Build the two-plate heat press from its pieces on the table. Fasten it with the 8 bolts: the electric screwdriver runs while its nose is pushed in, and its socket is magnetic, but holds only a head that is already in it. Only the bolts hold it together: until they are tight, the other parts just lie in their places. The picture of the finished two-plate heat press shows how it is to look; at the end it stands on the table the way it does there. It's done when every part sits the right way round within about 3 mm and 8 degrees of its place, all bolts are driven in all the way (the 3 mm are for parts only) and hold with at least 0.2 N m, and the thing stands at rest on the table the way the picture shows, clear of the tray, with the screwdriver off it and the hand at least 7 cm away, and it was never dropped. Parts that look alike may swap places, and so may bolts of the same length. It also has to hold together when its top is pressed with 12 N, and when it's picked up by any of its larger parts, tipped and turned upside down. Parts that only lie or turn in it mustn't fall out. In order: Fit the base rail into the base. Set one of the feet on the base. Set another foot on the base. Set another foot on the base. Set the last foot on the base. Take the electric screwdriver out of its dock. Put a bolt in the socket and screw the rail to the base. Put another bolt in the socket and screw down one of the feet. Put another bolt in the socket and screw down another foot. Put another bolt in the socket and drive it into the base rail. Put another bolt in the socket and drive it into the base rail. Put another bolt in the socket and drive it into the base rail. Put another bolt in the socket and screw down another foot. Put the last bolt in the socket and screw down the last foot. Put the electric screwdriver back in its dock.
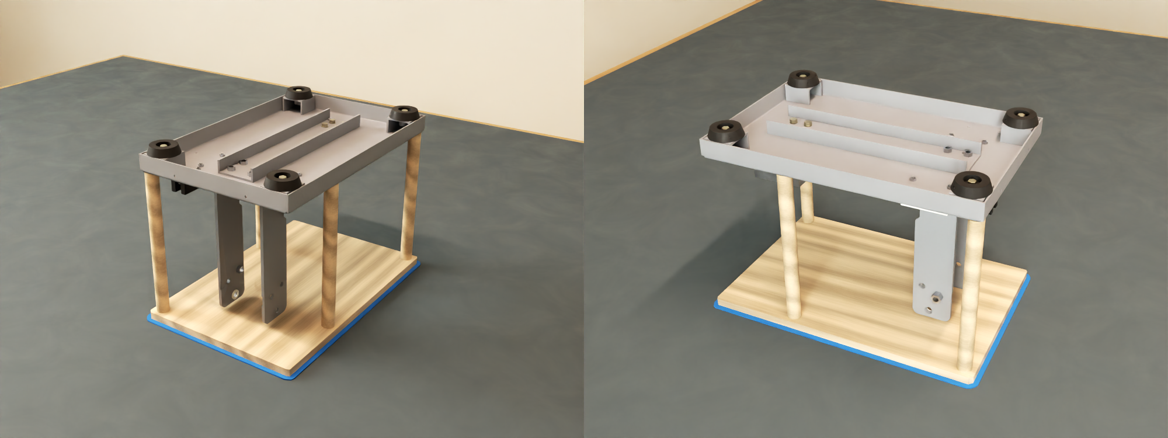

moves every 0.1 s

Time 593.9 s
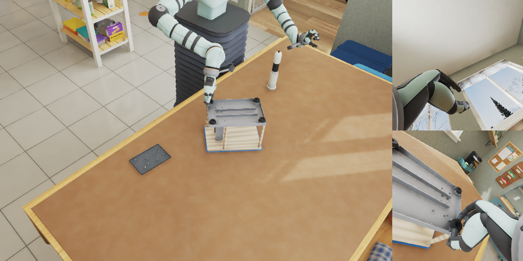C546 R513744529501600498468498405010t514523590i515555591m505537558e459678591 L650737637530500405500600500015t512480605i513441606m506464562e613737743

R498499503
R498500502
R498500501
R498500500
R499500500
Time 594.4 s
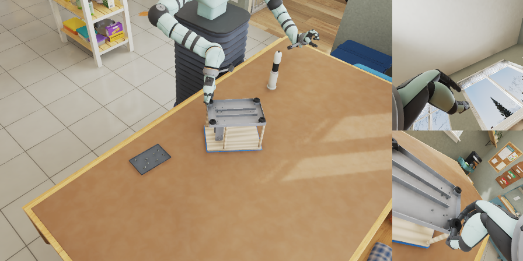C546 R513744529501600498468498405010t515522590i515554591m505537558e459678591 L650737638530500405500600500015t512480605i513441606m506464562e613737744

R500500500
hold
R501500500
R501500501
hold
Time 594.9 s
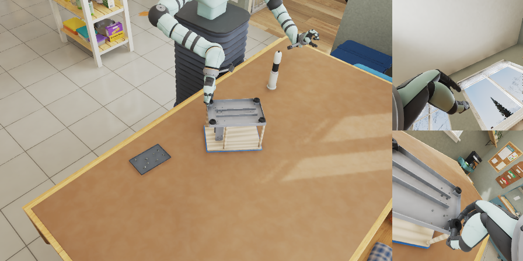C546 R513744529501600498468498405010t514523590i515554591m505537558e459679591 L650737638530500405500600500015t512480605i513441606m506464562e613737743

R499500501
hold
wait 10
Ri500499500
Rt500499500i500501500
Rt500498500i500502500
